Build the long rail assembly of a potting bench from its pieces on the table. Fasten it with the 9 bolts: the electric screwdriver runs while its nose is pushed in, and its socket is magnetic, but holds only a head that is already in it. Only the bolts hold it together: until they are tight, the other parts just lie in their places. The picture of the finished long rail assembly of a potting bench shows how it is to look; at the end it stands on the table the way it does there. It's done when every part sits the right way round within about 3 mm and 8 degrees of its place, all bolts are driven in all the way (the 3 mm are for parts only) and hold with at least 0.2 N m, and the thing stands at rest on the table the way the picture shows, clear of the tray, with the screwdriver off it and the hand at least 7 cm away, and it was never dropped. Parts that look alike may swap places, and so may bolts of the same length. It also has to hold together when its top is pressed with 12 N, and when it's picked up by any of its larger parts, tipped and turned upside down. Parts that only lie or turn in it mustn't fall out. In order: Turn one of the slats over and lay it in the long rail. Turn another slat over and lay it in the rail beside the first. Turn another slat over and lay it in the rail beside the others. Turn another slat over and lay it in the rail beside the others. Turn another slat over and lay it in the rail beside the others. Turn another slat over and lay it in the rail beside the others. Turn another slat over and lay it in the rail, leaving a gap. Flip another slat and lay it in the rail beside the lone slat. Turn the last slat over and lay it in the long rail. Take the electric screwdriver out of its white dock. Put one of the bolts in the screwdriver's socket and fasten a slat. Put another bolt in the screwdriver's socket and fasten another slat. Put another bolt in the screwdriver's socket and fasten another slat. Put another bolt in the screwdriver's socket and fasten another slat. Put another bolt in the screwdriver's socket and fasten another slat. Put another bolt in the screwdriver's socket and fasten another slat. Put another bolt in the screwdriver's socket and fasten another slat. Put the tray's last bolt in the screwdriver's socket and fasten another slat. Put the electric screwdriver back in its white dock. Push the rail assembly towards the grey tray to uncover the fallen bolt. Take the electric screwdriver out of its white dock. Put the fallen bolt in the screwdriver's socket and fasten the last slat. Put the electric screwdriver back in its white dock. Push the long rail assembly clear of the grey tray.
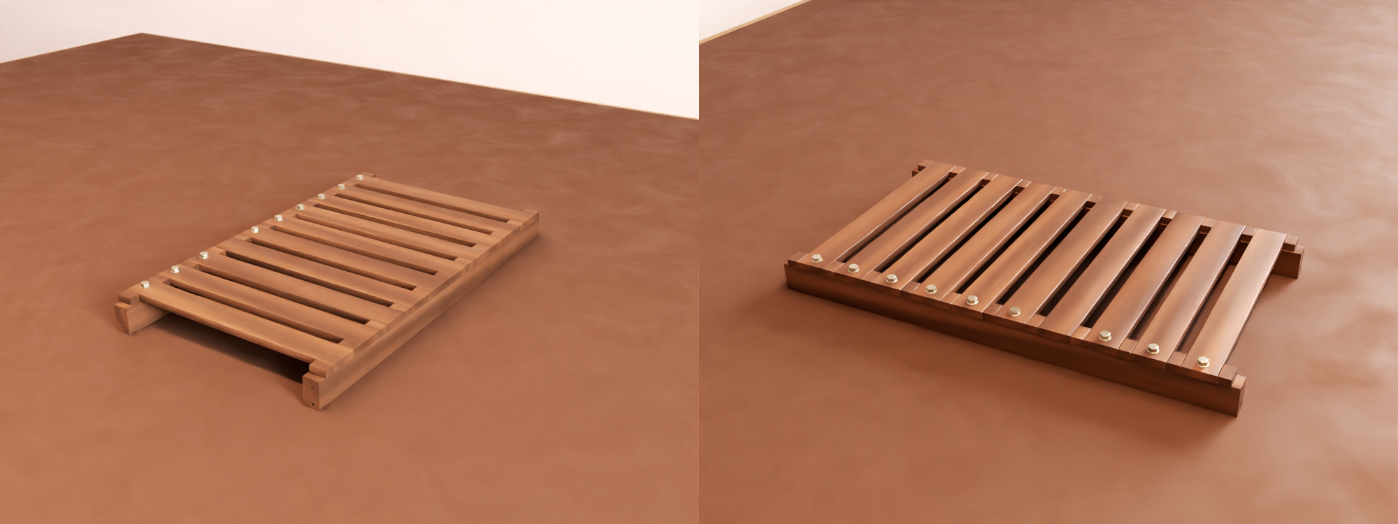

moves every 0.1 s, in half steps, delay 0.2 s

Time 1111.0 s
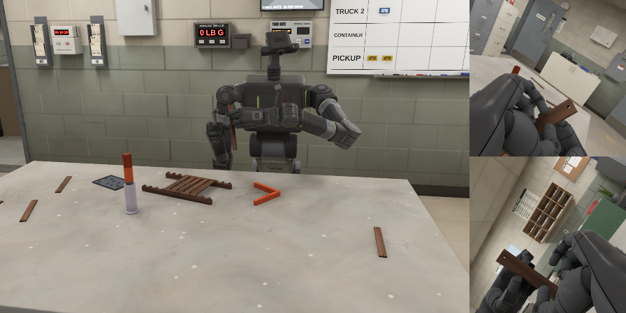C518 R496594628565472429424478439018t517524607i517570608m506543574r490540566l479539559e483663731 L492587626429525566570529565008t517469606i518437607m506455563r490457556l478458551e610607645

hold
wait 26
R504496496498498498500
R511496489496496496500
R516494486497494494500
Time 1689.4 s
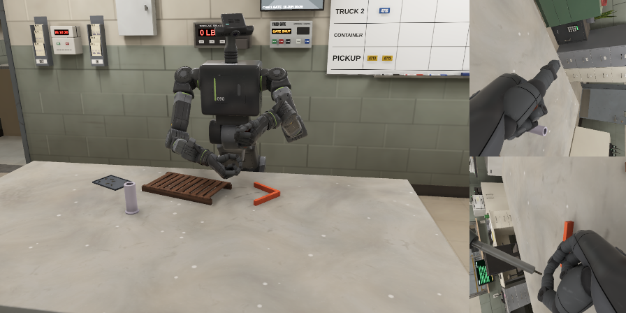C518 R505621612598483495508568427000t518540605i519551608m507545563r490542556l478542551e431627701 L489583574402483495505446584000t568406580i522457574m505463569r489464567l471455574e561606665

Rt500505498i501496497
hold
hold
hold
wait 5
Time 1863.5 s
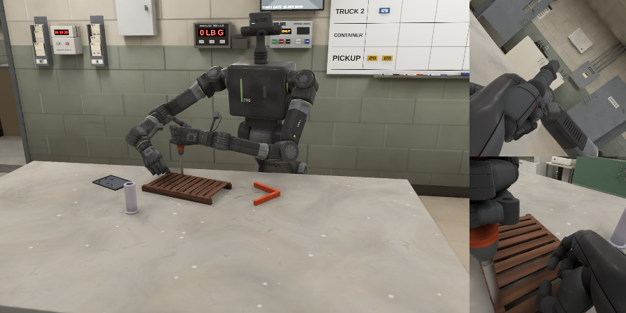C518 R429645636556582489519474405007t517531606i518563608m507544574r490540566l478539560e409604731 L432603659440490579578517561000t568406580i522459573m505465565r489467563l472457573e552631665

L504506500
hold
hold
hold
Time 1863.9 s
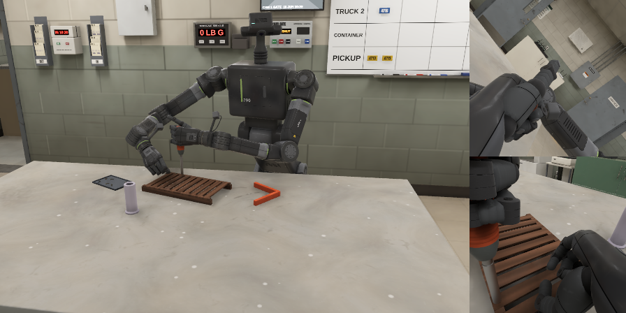C518 R428645636556582489519474405007t517531606i518563608m507544574r490540566l478539560e409604731 L432603659440490579578517561000t568406580i522459573m505465565r489467563l472457573e552631665

hold
L502506498
hold
L504506500
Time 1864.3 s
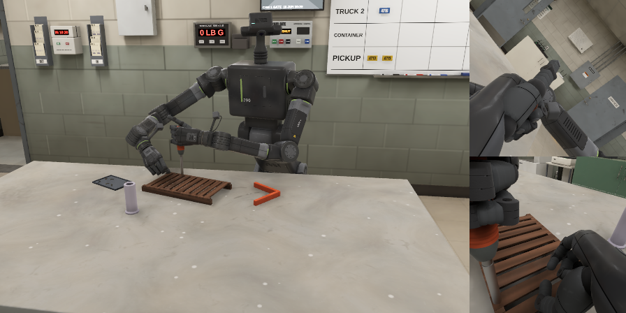C518 R429645635556582489519474405007t517531606i518563608m507544574r490540566l478539560e409604731 L432603659440490579578517561000t568406580i522459573m505465565r489467563l472457573e552631665

L504506500
hold
hold
hold
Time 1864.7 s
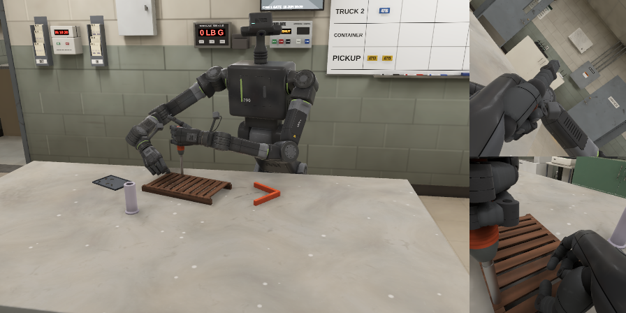C518 R429645636556582489519474405007t517531606i518563608m507544574r490540566l478539560e409604731 L432603659440490579578517561000t568406580i522459572m505465565r489467563l472457573e552631665

L502506498
hold
L504506500
L504506500
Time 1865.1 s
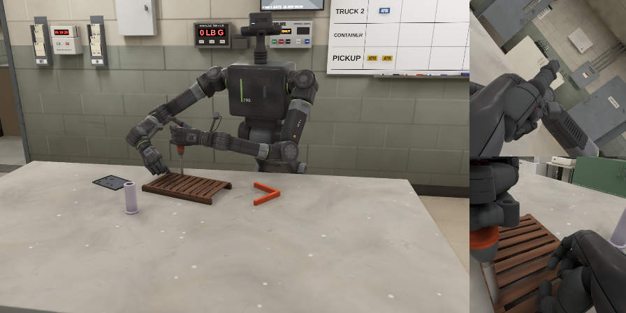C518 R429645636556582489519474405007t517531606i518563608m507544574r490540566l478539560e409604731 L432604659440490579578517561000t568406580i522459573m505465565r489467563l472457573e552631665

hold
Lm500498494l500501498e471514555
hold
hold
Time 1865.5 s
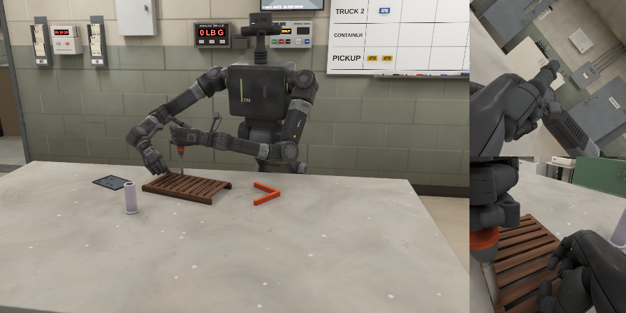C518 R429645636556582489519474405007t517531606i518563608m507544574r490540566l478539560e409604731 L432604659440490579577517561000t568406580i522459573m505465565r489467563l472457573e552631665

hold
hold
R502498500 L502508498
hold
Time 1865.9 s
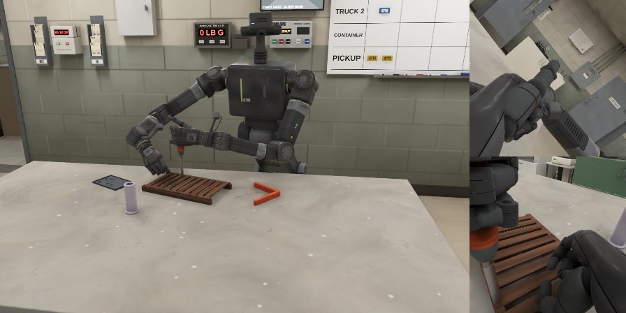C518 R428645636556582489519474405007t517531606i518563608m507544574r490540566l478539560e409604731 L432604659440490579577517561000t568406580i522459573m505465565r489467563l472457572e548633672

hold
L504506498
hold
hold
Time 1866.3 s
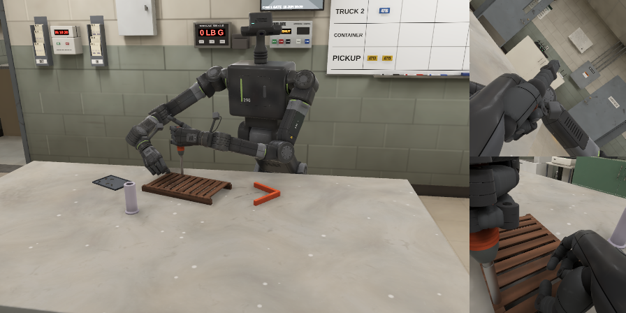C518 R428645636556582489519474405007t517531606i518563608m507544574r490540566l478539560e409604731 L432604659440490579578517561000t568406580i522459572m505465565r489467563l472457572e548633671

hold
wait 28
R502504500
R506514499 L502504498
R508522499500500502500 Le507500493
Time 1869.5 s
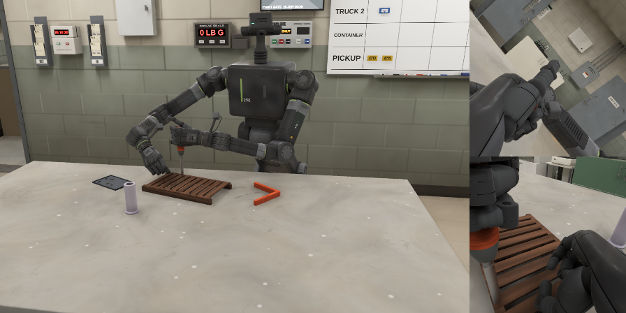C518 R428645636556582489519474405007t517531606i518563608m507544574r490540566l478539560e409604731 L432604659440490579578517561000t568406580i522459572m505465565r489467563l472457572e548633671

R508526499
R506522501 L504504498e512498487
R504514500 L504502498e512496485
R502506500 Le510496485
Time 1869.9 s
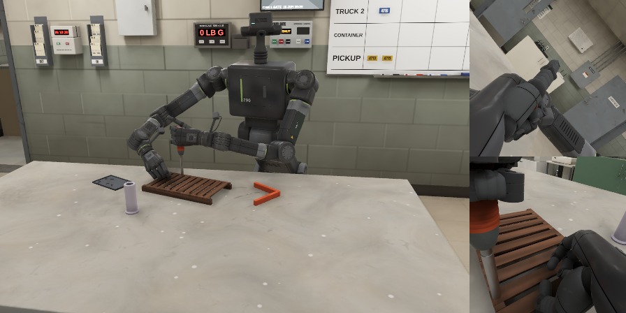C518 R430650635555582489519474405007t517531606i518563608m507544574r490540566l478539560e411606731 L432604659440490579578517561000t568406580i522459572m505465565r489467563l472457572e548633670

L504502498e510498487
L502500498i500499495e510496485
L502496498e508496483
L502492498e508494481
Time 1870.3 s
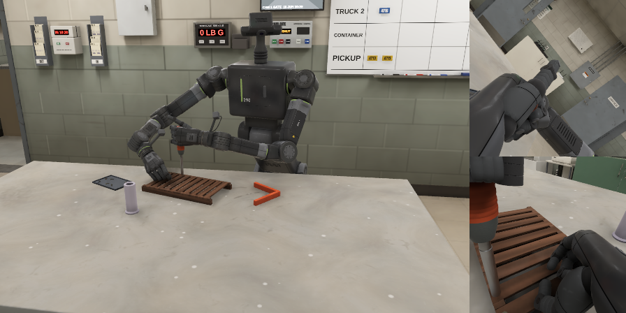C518 R429651635555582489519474405006t518532606i518563608m507544574r490540566l478539560e411607731 L432603659440489579578517561000t568406580i522459572m505465565r489467563l472457572e550632667

Rt498499501 L502486500e509492479
R504498502 L502480500e507488479
R504488502 L504478502e507486477
R504478502 L504482500e509488477
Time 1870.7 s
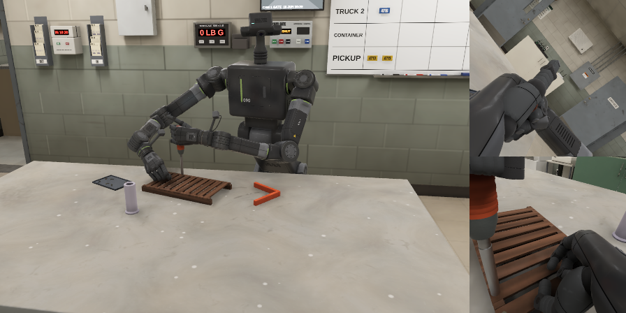C518 R429651635555583489519475405007t519532606i518563608m507544574r490540566l478539560e411607731 L432602659440489579578516561000t568406580i522459572m505465565r489467563l472457572e552631663

R504464500 L504484502e507488477
R502468502t501500500 L504488502
R502482502
hold
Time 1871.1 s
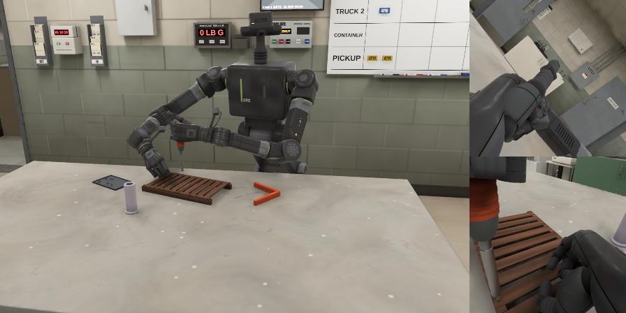C518 R430646635555583489519474405007t517531607i518563608m507544574r490540566l478539560e410605731 L432599659440489579578516561000t568406580i522459572m505465565r489467563l472457572e554628659

hold
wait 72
R502494500 L502492500
R502488500 L502476500
R502482500 L504464498
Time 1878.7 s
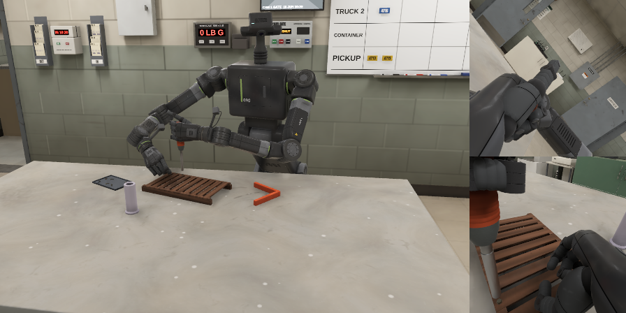C518 R430645635555582489519474405007t518531607i518563608m507544574r490540566l478539560e409605732 L432599659440489579578516561000t568406580i522459572m505465565r489467563l472457572e554628658

R496486502502508502500 L509468493500498500500
R488492503504516502500 L514480482502496498500e512490481
R477498503508524503500 L522484468506494497500
R471498503510530503500 L529480457508494497500
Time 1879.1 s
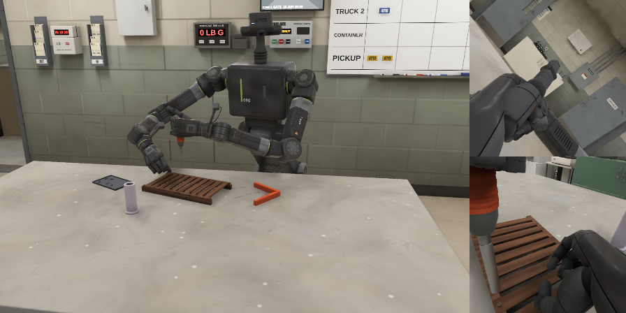C518 R429643635555583488517475405007t518531607i518563608m507544574r490540566l478539560e409604732 L433594658440489579577516561000t568406580i522459572m505465565r489467563l472457572e554626656

R469498504511534505500 L534476448512492497500
R469498504511536505500e481472524 L535474444512492497500
R467498504511536505500 L537476442513492495500
R468498502511536505500t500501500 L537478444513492495500
